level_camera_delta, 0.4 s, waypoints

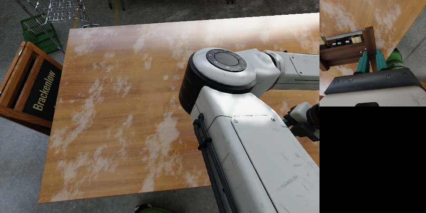R 413 490 113, 1 100 0, 65 -1 -76, 23. Base. Head 20 68. Camera 707, 0 93 37, 100 0 0

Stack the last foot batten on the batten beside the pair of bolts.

R505516501500501500477 B500500500
